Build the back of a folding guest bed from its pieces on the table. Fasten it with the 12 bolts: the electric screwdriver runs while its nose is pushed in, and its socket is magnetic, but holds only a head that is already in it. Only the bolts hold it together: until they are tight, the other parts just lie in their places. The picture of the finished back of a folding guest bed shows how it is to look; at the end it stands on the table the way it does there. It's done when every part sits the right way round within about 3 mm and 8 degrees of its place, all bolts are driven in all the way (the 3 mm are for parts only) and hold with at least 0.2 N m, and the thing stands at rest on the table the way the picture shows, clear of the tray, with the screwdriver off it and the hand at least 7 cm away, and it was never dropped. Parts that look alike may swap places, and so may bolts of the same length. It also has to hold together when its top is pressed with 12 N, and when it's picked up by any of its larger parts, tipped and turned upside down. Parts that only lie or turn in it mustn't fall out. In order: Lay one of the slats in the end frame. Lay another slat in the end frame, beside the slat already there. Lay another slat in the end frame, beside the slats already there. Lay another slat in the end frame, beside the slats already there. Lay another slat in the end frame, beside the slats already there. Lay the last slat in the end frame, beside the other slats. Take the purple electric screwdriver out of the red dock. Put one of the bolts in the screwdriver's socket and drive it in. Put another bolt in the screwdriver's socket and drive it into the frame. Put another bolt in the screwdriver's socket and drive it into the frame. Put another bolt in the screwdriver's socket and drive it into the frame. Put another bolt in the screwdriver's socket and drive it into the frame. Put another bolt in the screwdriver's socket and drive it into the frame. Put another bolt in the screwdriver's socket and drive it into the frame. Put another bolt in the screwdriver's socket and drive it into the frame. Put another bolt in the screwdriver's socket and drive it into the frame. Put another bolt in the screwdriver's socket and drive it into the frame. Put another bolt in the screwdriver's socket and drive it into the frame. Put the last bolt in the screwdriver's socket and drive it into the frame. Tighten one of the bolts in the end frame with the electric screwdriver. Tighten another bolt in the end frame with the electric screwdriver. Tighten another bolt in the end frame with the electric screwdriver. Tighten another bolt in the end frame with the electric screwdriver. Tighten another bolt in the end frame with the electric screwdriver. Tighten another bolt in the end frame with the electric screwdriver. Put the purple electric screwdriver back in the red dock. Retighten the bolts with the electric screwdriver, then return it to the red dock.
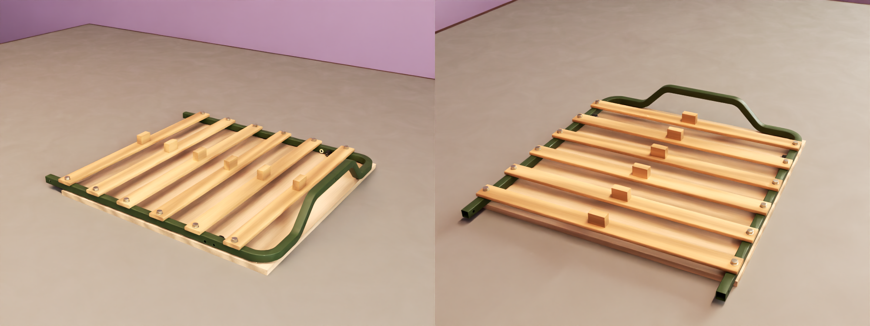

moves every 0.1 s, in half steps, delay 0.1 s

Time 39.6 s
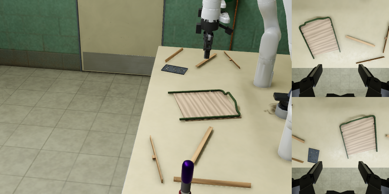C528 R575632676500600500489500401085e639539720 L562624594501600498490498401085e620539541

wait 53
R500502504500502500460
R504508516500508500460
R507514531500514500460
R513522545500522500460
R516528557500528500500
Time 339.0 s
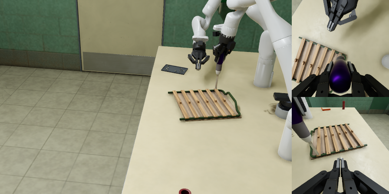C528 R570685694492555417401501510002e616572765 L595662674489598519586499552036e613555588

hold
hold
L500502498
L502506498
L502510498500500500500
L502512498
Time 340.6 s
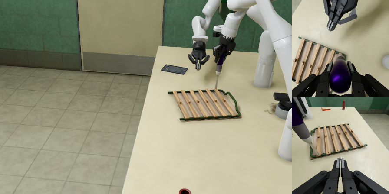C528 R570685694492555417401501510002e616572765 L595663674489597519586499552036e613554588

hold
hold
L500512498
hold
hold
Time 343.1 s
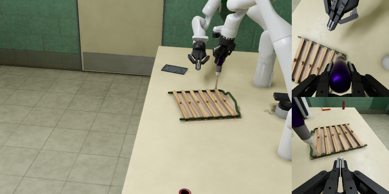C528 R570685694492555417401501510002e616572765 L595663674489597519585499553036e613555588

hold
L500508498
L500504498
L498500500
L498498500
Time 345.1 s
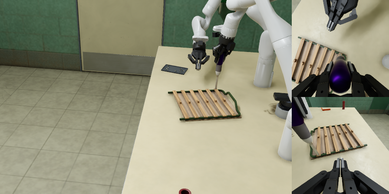C528 R570685694492555417401501510002e616572765 L595663674490598519586499552036e612555588

hold
hold
hold
hold
L498500498500500500500
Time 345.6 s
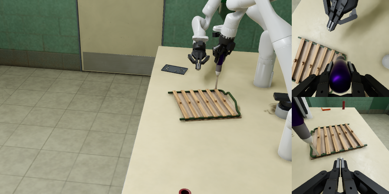C528 R570685694492555417401501510002e616572765 L595663674490598519586499552036e612555588

L492500497504500496500
L481502490507500487500
L466502482512500479500e437508453
L457506474517500472500
L453510471519500470500
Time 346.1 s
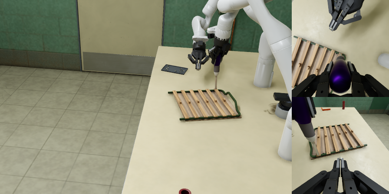C528 R570685694492555417401501510002e616572765 L589663671502596526585485551036e605555582

L453514473519500470500
L457516472517500472500
L463514478514500476500
L478508486509500487500
L489500493504500496500
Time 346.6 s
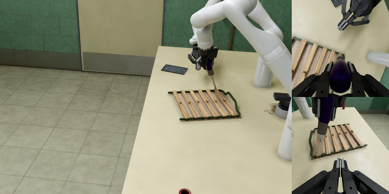C528 R570685694492555417401501510002e616572765 L578667664527587542577455546036e581565565

L496492496
L494482497
L489472495
L489464495
L492454499500500502500
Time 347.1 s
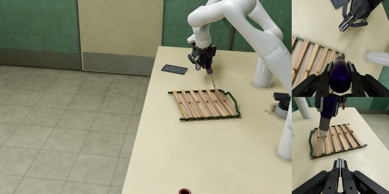C528 R570685694492555417401501510002e616572765 L576663663527587542576454546036e580565562

L493440507503498508500
L487432513506496515500
L484430520509496523500
L480428524509494529500
L483430526511494529500
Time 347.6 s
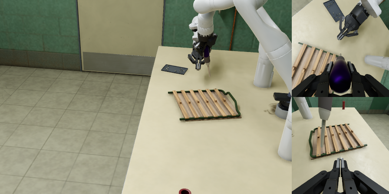C528 R570685694492555417401501510002e616572765 L573647666514587547581463546036e589557560

L482436524511494527500
L484454522509496523500
L488476519506496517500
L494496517503498510500
L495510513
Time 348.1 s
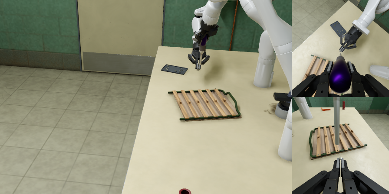C528 R570685694492555417401501510002e616572765 L569635672494585553585477547036e602548559

L499512512502500502500
hold
hold
hold
hold
hold
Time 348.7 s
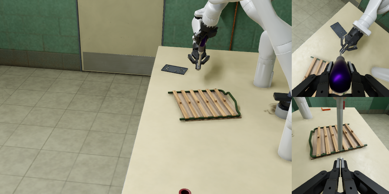C528 R570685694492555417401501510002e616572765 L569637674493584554585477547036e602549561

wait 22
L500506502
L501516508
L503520508
L501512506
L500504504
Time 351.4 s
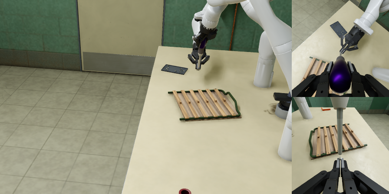C528 R570685694492555417401501510002e616572765 L569641675493584554585477547036e601550563

L500504502
L500502500
L500502500
L500502502
hold
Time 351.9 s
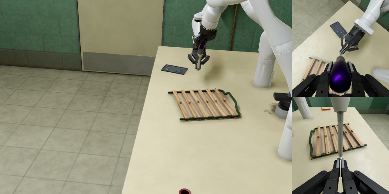C528 R570685694492555417401501510002e616572765 L569641676493584554585477547036e600550563

L500500502
L498502502
L496502500
L498502498
L500502496
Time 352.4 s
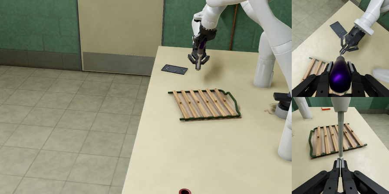C528 R570685694492555417401501511002e616572765 L568641676493584554585477547036e600551564

L502502498
L504502500
L506502501
hold
L504500504
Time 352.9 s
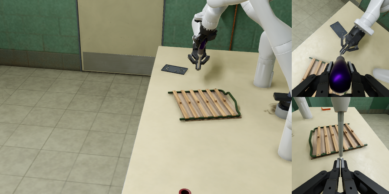C528 R570685694492555417401501510002e616572765 L569642675492584554585477547036e601550563

L500500504
L498500504
hold
L498502500
L500502498
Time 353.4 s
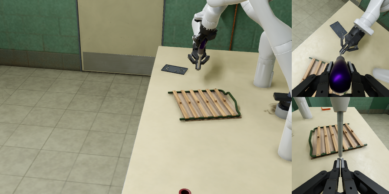C528 R570685694492555417401501510002e616572765 L569641676493584554585477547036e600550564

hold
L500502500
hold
hold
hold
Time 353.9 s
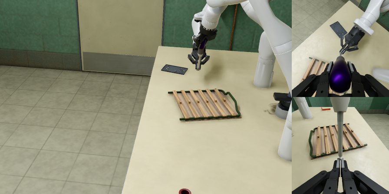C528 R570685694492555417401501510002e616572765 L569641676493584554585477547036e600550563

hold
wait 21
L500502500500498500500
L500500502500488496500
L500500502499476490500
L500500502499470488500
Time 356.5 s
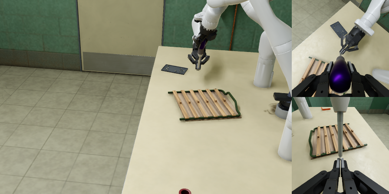C528 R570685694492555417401501510002e616572765 L569642676492584554583476550036e601550563

L500500500499468488500
L500500500497468488500
L500500502497468488500
L500500500497468488500
R500496500 L500500500499470488500
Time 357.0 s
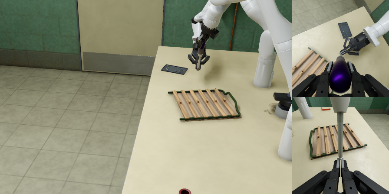C528 R570685693492555417401501510002e616572765 L569642676487586550562468572036e607548568

L498500500498470486500
L500500500497468488500
L500502500497468488500
L500502498497468488500
L498502498497468486500
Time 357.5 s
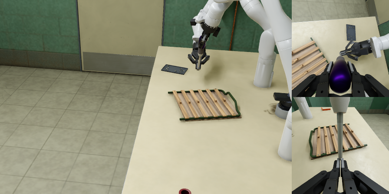C528 R570685693492555417401501510002e616571765 L569641676483588545534462586036e612547572

L500502500497470488500
L500502500497470488500
L500502500497468488500
L500502500497468488500
L500500500497470488500e500510520
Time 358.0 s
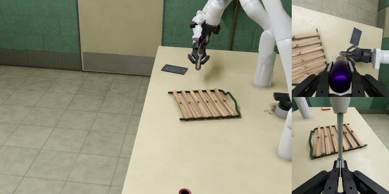C528 R570685693492555417401501510002e616571765 L569642676482590539503461592036e614548577

L500500500497482492500
hold
L500502500498498500500
hold
L500502500498500500500
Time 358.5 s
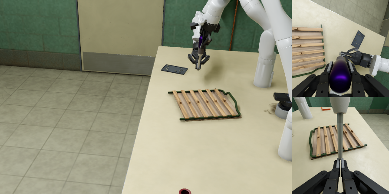C528 R570685693492555417401501510002e616571765 L569642676482592536487462591036e614549579

hold
hold
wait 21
L500500498
L500492496
L499484492
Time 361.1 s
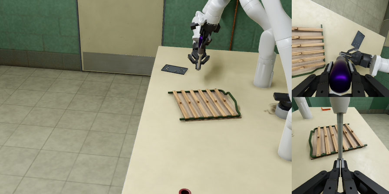C528 R570685693492555417401501510002e616571765 L569642676482592536487462591036e614549579

L497478492
R500502502 L497474494
L498478496
hold
hold
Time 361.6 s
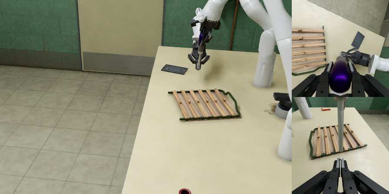C528 R570685693492555417401501510002e616572765 L568638674482592535487463592036e615548578

hold
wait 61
R501498506
R502492518502500500500
R499486532506500499500
R496484541510500499500
